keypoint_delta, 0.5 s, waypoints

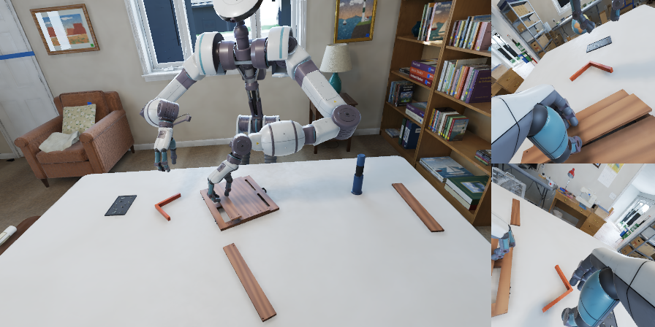R -402 584 1086, 0 100 0, -28 0 -96, 47, tips 21 24 153, 30 91 154, 6 91 154. L -164 700 982, 2 100 2, 87 -3 49, 24, tips 22 -39 152, 30 -81 153, 6 -87 154. Base. Camera 760, -4 49 87, 100 9 0

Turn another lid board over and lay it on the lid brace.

R500500500502500504499500496t500500500i500500500m500500500 L498509502487500490512499505t502476491i500515495m500508497 B500500500
